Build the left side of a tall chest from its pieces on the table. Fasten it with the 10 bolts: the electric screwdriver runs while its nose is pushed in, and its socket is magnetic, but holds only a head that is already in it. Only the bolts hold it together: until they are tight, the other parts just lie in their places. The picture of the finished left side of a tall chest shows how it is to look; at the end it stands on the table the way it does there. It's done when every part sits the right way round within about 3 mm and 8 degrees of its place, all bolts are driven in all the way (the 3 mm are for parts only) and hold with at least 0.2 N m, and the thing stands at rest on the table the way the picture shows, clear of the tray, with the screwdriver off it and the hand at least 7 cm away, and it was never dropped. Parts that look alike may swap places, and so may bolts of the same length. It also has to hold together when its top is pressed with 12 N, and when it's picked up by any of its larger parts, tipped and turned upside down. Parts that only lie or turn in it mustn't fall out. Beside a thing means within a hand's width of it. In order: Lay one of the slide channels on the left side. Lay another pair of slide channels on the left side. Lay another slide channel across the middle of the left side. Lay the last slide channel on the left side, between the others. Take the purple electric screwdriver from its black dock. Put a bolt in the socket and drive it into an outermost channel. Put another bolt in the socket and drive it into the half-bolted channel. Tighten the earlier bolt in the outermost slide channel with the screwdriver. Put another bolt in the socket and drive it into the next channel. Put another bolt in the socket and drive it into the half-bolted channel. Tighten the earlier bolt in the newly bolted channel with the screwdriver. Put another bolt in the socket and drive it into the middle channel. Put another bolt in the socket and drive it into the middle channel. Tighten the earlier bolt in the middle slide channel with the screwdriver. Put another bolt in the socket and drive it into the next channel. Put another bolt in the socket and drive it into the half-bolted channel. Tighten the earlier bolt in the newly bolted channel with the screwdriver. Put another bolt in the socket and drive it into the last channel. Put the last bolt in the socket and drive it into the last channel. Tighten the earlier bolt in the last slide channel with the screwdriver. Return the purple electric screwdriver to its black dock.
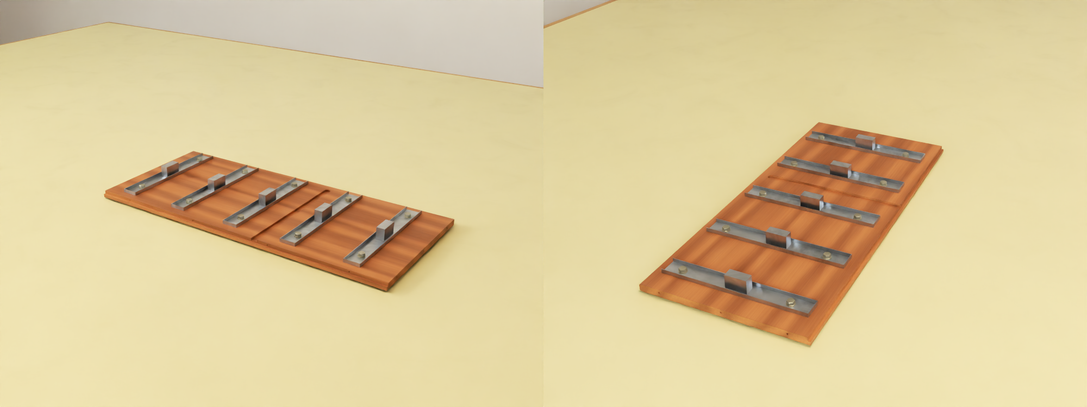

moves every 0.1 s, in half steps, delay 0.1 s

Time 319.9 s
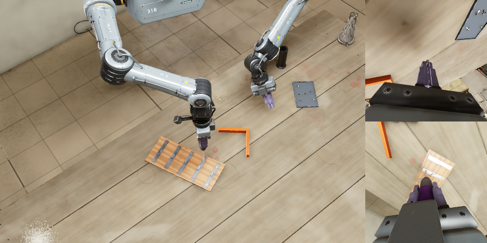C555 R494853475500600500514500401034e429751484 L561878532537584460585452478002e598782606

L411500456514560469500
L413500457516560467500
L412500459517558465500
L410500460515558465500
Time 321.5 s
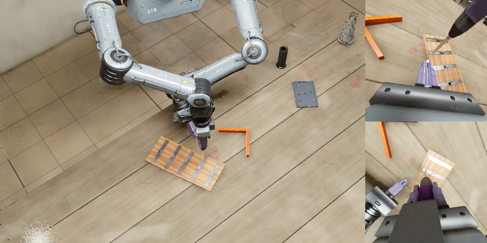C555 R494853475500600500514500401034e428751484 L484878496539561432421484440002e542802544

L452508473508524473500
L469518472506518479500
L485526474504512487500
L499534477502506494500
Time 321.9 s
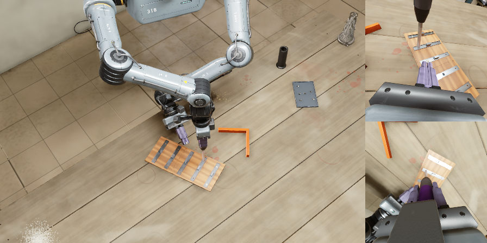C555 R494853475500600500514500401034e428751484 L476882490539558428412501452002e530802541

L505532483
L505520491
L503512497
L501508498
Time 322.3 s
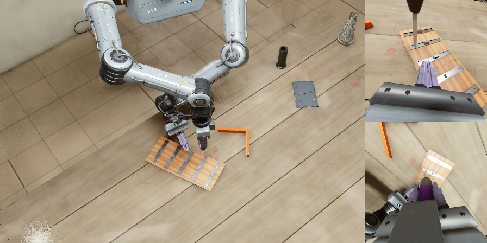C555 R494853475500600500514500401034e428751484 L477887487539558428412501453002e527802541

L500508500
L502506501
L502504501
L502506501502502501500
hold
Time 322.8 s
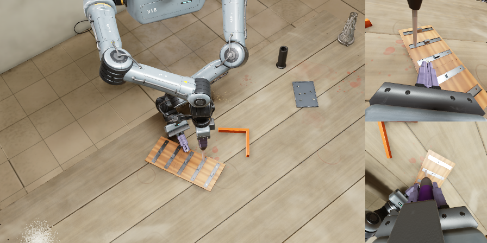C555 R494853475500600500514500401034e428751484 L477887487539558428412501453002e526802541

hold
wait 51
R502500501500498500500
R502500501500494500500
R500494500501492498500
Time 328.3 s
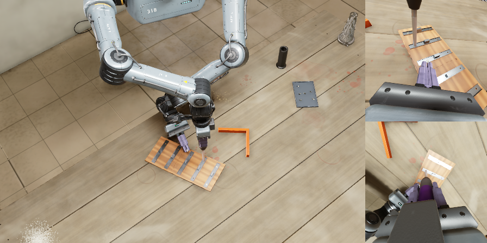C555 R494853475500600500516500401034e429751484 L477887487538558428411501454002e526802541

R500482500
R500466500
R502452501502502501500
R501442498502504501500 L502500501
